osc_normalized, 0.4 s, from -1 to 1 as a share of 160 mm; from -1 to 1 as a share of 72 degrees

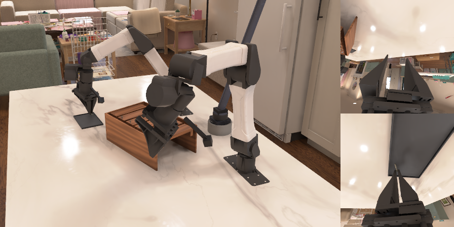R 476 -352 783, 10 -21 -97, 89 45 -1, 6. L 415 396 956, 45 -38 -80, 65 76 0, 45. Camera 699 1231 1443, -33 -86 -40, -93 36 0

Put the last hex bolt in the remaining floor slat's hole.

[0.089, 0.170, 0.063, 0.002, -0.006, -0.369, 0.94, 0.000, 0.000, 0.000, 0.000, 0.000, 0.000, -0.21]
